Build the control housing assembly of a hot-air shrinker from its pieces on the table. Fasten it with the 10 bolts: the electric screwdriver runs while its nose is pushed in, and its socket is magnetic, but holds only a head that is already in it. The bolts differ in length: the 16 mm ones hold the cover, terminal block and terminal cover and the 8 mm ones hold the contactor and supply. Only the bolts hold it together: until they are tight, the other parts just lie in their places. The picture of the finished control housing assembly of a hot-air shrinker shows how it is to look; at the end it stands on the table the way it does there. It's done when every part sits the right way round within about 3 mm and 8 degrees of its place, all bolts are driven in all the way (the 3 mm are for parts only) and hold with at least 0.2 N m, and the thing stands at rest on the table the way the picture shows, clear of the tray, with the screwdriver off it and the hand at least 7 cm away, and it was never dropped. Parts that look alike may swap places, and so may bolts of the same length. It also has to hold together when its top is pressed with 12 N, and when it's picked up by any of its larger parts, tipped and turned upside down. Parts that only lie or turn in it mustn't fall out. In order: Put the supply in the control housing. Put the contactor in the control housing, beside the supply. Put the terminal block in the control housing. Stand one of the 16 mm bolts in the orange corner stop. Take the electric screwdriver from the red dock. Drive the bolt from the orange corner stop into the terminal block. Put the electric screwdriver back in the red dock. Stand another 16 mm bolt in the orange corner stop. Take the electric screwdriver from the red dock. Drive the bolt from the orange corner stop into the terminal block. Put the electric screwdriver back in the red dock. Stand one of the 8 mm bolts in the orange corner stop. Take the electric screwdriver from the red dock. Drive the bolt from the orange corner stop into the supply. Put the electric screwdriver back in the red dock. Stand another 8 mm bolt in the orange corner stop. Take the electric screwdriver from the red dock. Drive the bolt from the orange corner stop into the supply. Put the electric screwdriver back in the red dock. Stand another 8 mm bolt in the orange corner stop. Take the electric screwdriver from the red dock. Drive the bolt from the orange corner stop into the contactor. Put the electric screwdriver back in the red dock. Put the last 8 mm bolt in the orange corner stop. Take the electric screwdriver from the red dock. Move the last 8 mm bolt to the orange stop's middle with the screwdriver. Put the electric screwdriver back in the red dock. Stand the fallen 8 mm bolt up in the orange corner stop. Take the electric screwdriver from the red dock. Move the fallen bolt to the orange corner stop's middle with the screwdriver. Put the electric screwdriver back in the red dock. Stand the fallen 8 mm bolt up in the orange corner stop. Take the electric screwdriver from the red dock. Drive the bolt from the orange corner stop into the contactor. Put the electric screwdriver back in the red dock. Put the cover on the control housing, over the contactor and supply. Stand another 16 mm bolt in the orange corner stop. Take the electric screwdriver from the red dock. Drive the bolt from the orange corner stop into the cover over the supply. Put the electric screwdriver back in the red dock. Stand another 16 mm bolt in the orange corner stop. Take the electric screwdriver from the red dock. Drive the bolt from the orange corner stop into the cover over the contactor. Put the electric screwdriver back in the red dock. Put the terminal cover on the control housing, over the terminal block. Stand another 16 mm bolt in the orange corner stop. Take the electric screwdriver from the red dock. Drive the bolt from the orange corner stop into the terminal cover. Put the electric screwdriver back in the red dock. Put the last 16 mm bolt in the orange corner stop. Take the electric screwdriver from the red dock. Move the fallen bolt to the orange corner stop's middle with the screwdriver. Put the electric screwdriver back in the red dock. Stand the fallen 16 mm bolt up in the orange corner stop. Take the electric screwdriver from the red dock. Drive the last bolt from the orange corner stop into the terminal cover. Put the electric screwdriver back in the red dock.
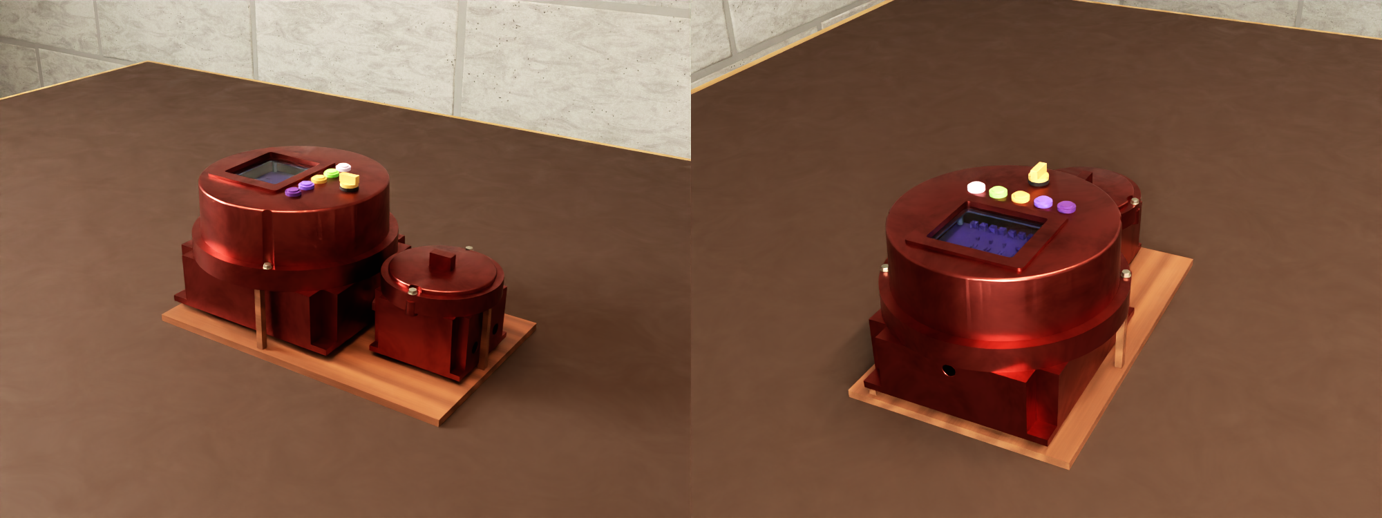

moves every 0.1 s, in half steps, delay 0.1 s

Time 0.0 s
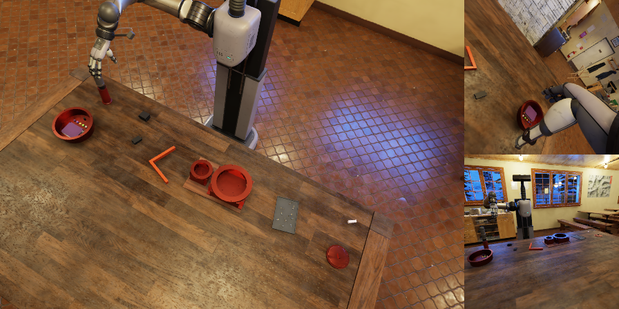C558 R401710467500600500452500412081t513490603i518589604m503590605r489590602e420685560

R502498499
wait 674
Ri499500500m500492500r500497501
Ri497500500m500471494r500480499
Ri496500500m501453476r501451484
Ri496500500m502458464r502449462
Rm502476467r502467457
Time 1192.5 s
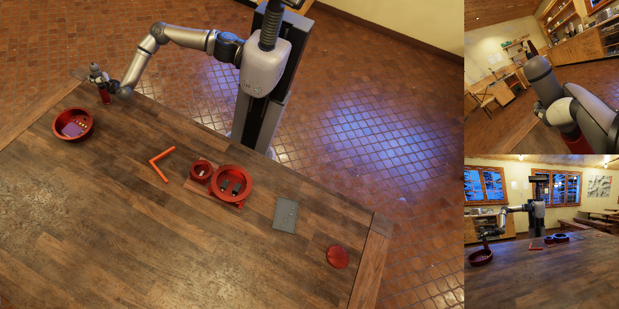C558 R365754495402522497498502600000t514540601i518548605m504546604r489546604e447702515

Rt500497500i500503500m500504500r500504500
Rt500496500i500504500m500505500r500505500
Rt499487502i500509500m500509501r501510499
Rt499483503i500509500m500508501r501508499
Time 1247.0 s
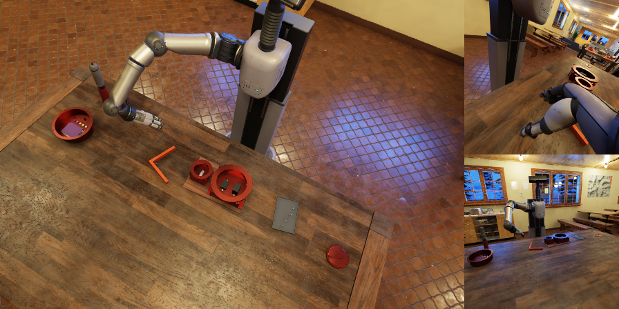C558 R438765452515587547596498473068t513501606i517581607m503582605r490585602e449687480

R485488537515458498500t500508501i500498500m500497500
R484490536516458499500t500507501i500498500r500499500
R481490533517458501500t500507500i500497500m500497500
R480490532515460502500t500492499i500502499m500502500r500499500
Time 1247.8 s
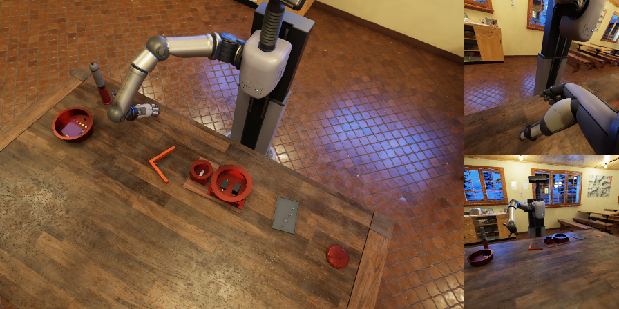C558 R430762465487576563597498523071t513498605i517581606m503582605r490583602e452686472

R467492527514460508500t500502500
R466492526514460508500t500509501i500495501m500497500
R465492524512458509500t500514501i500492501m500495500
R464492525512458509500t500511501
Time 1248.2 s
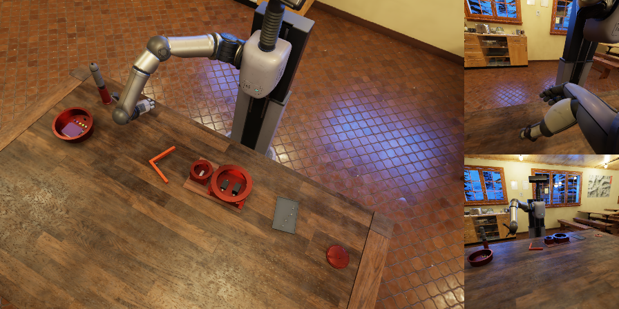C558 R423761470467570564588498547064t513502606i517579606m504580605r490581602e454684470

R464494525511458510500t500493499i500504499m500502500
R465494527512460511500
R467494527512460511500
R467494527510458513500t500496499
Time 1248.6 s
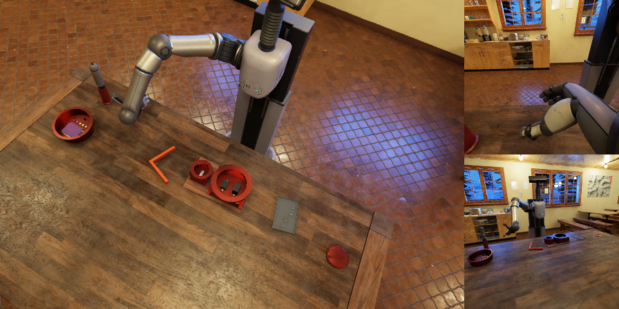C558 R416760474448562558574499568067t513500605i517580606m504580605r490581602e455681468

R467496527509458511500
R469496529508458514500
R467496530508460514500
R468494532507460515500
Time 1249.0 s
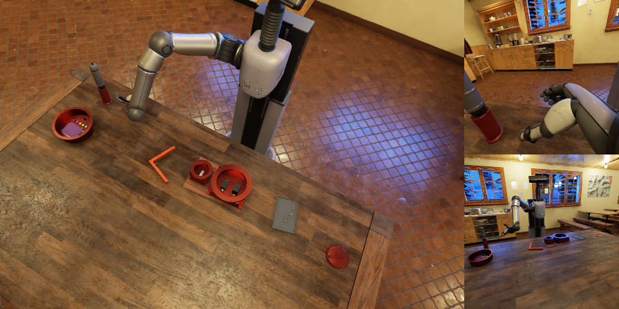C558 R409759479429555545554499584070t513498605i517581605m503581605r490581602e457677468

R466494533507460515500
R467494534505458516500e505486504
R468496536504458514500
R470496535502458515500
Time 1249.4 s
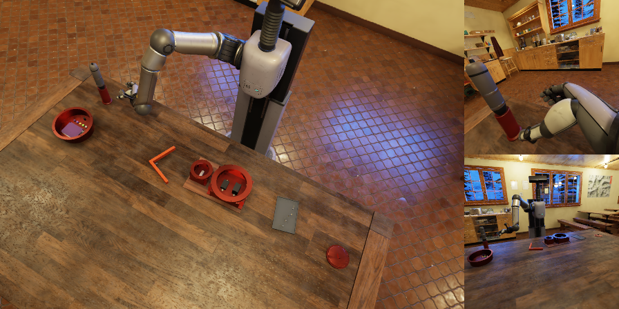C558 R402758484415546527530499595070t513498605i517581605m503581605r490581602e458674467

R470494535502460515500
R469494533501460516500
R467494534500460514500e493506504
R467494534500458514500
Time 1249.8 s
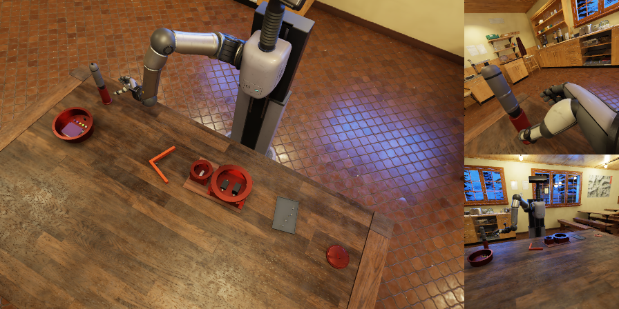C558 R396758490407537505505500600070t513498605i517581605m503581605r490581602e459674467

R467492534498458515500
R467492534498460515500
R471492532497462514500e479518527
R475492527496466512500
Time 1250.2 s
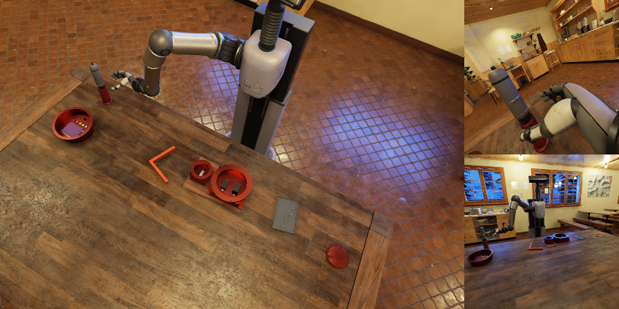C558 R390756496406528481480500598070t513498605i517581605m503581605r490581602e456676469

R480494522496472509500
R486496516497480507500
R494496509499488503500
hold
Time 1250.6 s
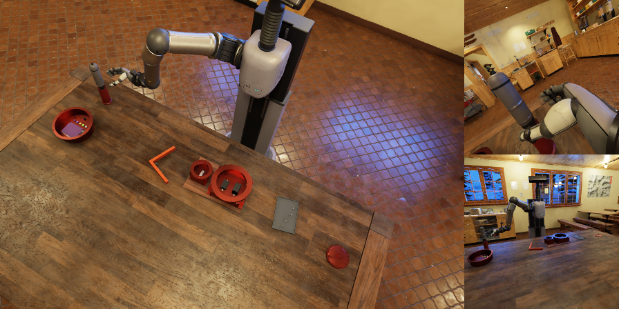C558 R386756499409523465465500594070t513498605i517581605m503581605r490581602e453679473

R501498502
hold
hold
hold
R502498499
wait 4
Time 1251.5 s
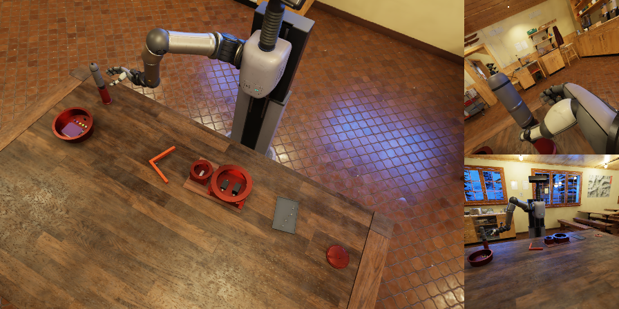C558 R386755500410523464463500593070t513498605i517581605m503581605r490581602e453679474

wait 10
R492496495
R482496490
R465494482
R449494475e498506504
R445496473499500498500
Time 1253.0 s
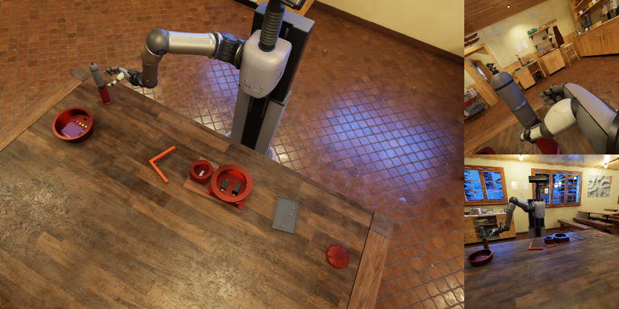C558 R383755498410523464463500593070t513498605i517581605m503581605r490581602e453680473

R449496475
R453496477
R457496480
R460498480
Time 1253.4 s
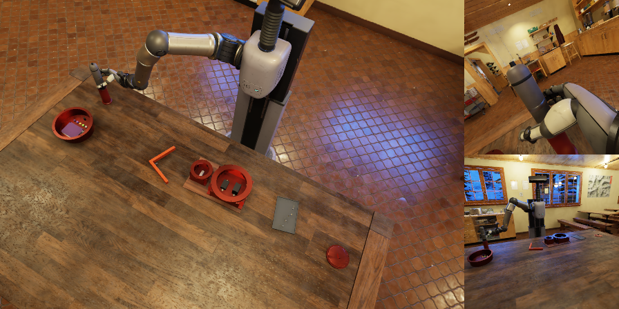C558 R373755494410524464463501593070t513498605i517581605m503581605r490581602e453681474

R464500484
R475500490
hold
hold
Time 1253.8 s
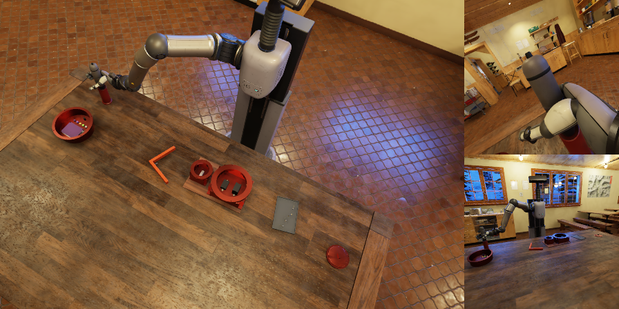C558 R366755491410524464463501593070t513498605i517581605m503581605r490581602e452684473

R502498499t500501500i500498500m500499500r500497500
Rt500510500i500490500m500490500r500489500
Rt500512500i500488500m500488500r500488500
Rt500503500i500499500m500499500r500496500
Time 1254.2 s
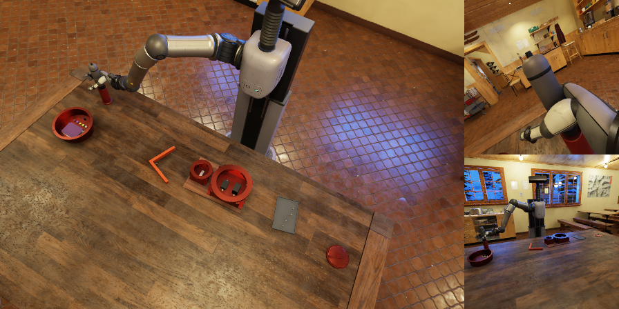C558 R366755491410524464463501593065t513500605i517578605m504578605r490577602e452685473

Rt500511500i500494500m500498500r500496500
Rt501523497i500487499m500494499
Rt503535492i500478497m500488498
Rt500496500i500501500m500497500
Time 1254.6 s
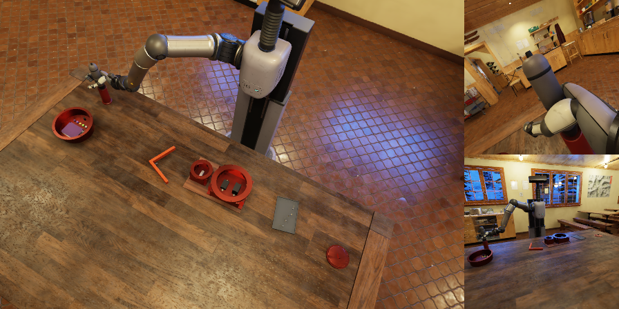C558 R366755491410524464463501593042t513515605i517567605m504571605r490569602e452685473

Rt499484502
hold
hold
hold
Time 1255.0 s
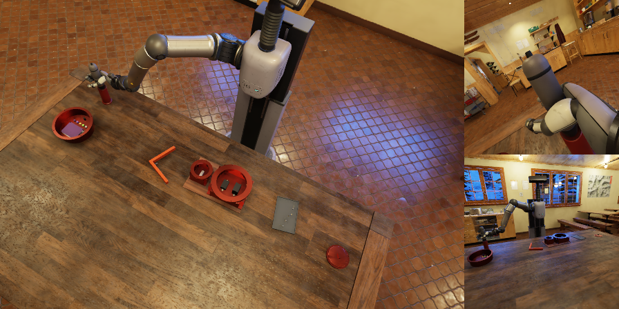C558 R366755491410524464463501593041t513514605i517567605m503568605r490568602e452685473

Rt500504500i500498500m500498500r500498500
Ri500499500m500499500r500495500
Rt501513498i500494499m500497499
Rt502523494i500487498m500493498
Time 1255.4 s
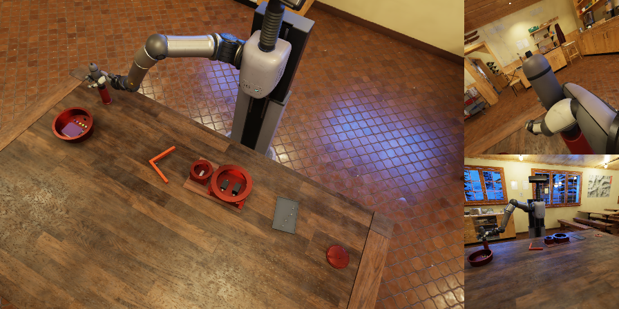C558 R366755491410524464463501593039t513515605i517567605m504567605r490565602e452685473

Rt502527492i500484497m500491498r500496500
Rt502521493i500487498m500491499
Ri500491498m500493499r500494500
Rt500501501i500496500m500495500
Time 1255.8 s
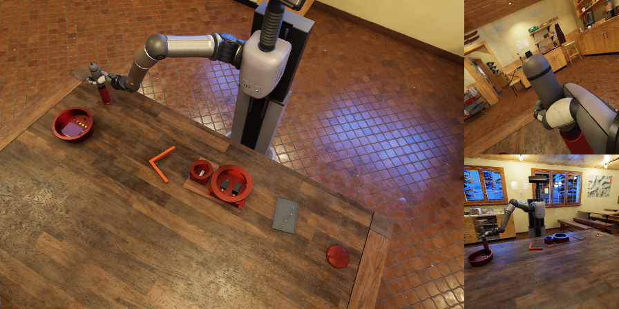C558 R366755491410524464463501593000t515541597i517551603m504557603r490561602e452685473

Rt498483507i500508503m500502502r500499500
Rt498483507m500499502r500496500
Rt499494503i500502501m500502501r500494500
Rt501511496i500491497m500497499r500496500
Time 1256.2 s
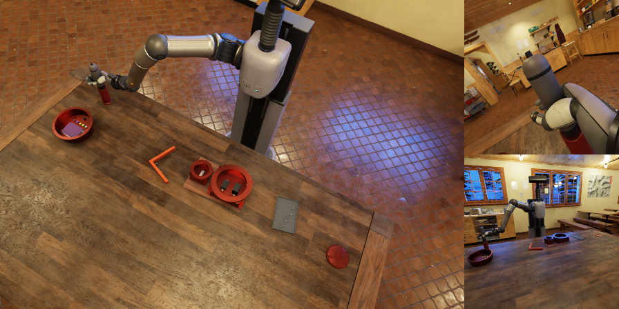C558 R365755491410524464463501593015t513528604i517557606m504556605r490557602e452685473

Rt500500501i500498500m500499500
Rt499496502i500498501m500496501r500498500
Rt499491503i500505502r500496500
Rm500496500
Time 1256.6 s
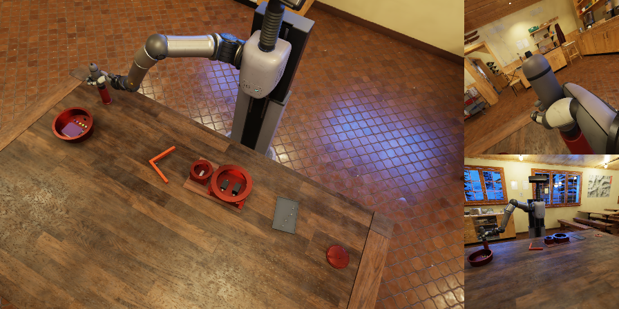C558 R365755491410524464463501593010t513530604i517553606m504553605r490553602e452685473

Rm500494500r500495500
Rr500496500
Rm500495500r500495500
Rm500494500r500495500
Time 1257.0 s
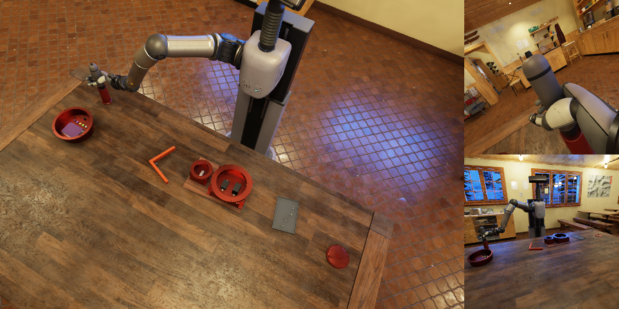C558 R365755491410524464463501593012t513527605i517555606m504547606r490547602e452685473

Rt501509498i500493499m500498499r500498500
Rt502521492i500486496m500495497r500498499
R502496499t504531485i499480492m500493495r500496498
Ri499484493r500495497
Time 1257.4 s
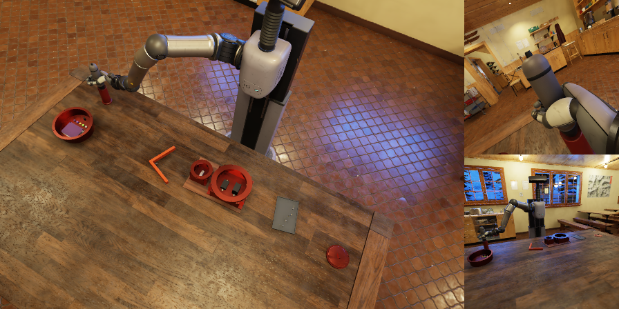C558 R365755491410524464463501593000t514538601i517547604m503542604r490544602e452685473

Rt502517491m501495497r501494497
Rt502513493i501485493r501496498
R503488498t502509496i501487494m501497499r500499500
R503476498t501507498i499489496m500498500r500501501e501482506
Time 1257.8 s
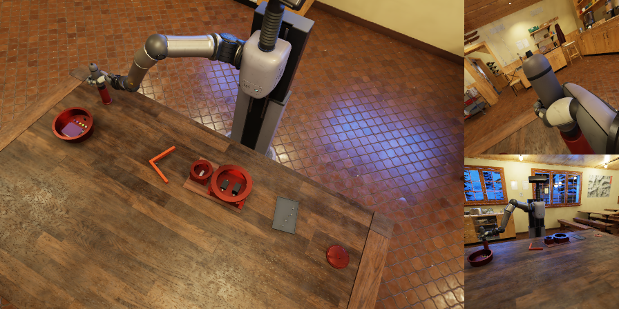C558 R365755491410524464463501593000t514542600i520546603m504540602r490540599e452685473

R503454501t500504499i496494498m500499500r500500501
R502436503t500504499i498494498r500499500
R502422503t500503499
R503414501i499494497m500501500e524436504
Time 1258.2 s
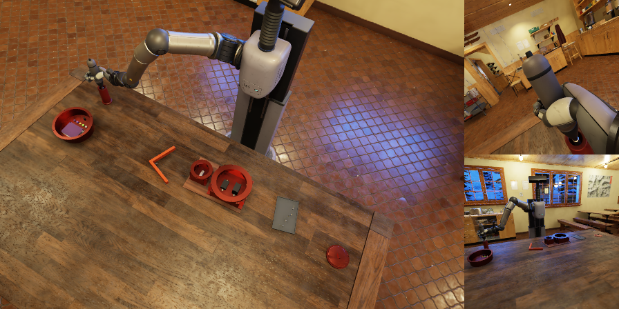C558 R365747491410523464463501593000t513540601i518547604m504539603r490541601e453679474

R502412499t500502499
R501416502t500502500i499495498
R501430502
R503444501
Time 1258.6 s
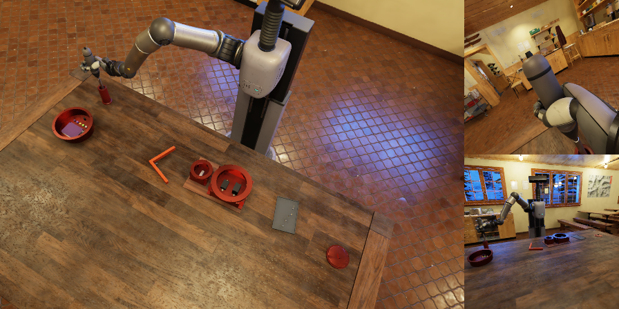C558 R365733491410523464463501593000t513540601i517547604m504540603r490541600e458668474

R503464498t500502500
hold
R503492501t500501500
hold
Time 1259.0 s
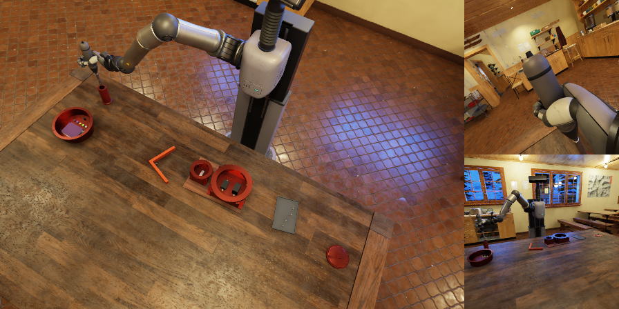C558 R365727491410523464463501593000t513539601i517547604m504540603r490541600e461664473

hold
hold
hold
hold
hold
hold
hold
Rt499501500
hold
hold
hold
Ri500494498r500498499
hold
hold
hold
hold
hold
hold
hold
Rt499500500
Rr501499500
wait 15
Ri499494498
hold
hold
Rt500501500
hold
hold
hold
hold
hold
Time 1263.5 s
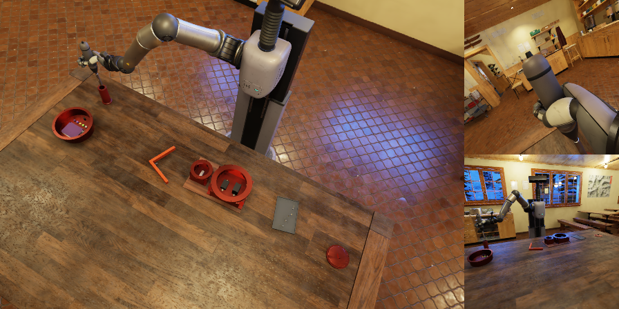C558 R365727491410523464463501593000t513538601i517546603m504540603r490540600e461664473

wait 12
Ri500494497
Rr500499499
hold
hold
hold
hold
hold
hold
hold
hold
hold
hold
hold
R505496504502502499500
R509498511502508499500
R517498520500516500500e503500493
R523498530500524500500
R530500540500532500500
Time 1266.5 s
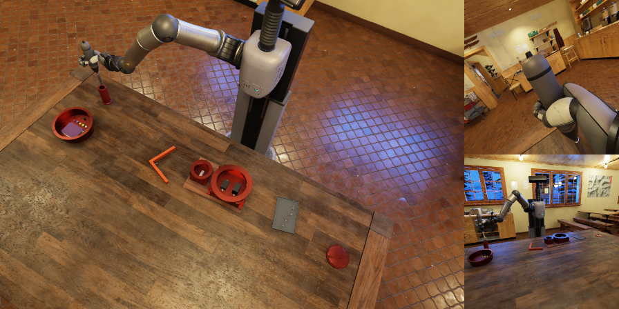C558 R366728493408523468467501595000t513538601i517546603m504540603r490539599e461664472

R532500548502538499500
R538500550500542500500r500501500
R543500551500544500500e509506480
R549500549500544500500
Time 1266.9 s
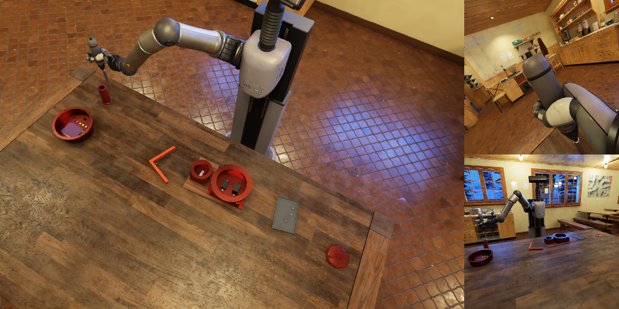C558 R371728501403523489488501599000t513538601i517546603m504540603r490540599e463665468

R553500547501544497500
R558500544502544499500
R560502540502544499500e499496503
R564504538502544499500
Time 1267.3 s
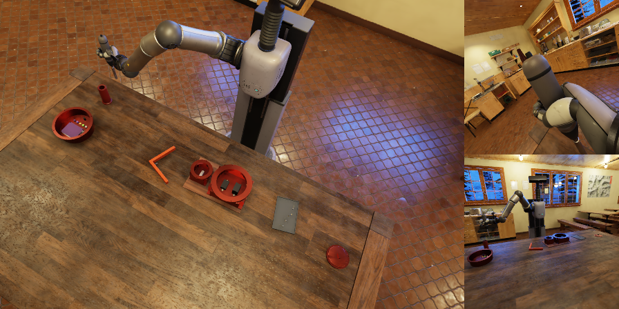C558 R380729510404523515515501599000t513538601i517546603m504540603r490541600e465665465

R567502536500544500500
R570502534500544500500
R571500531500546500500
R572502526500546500500
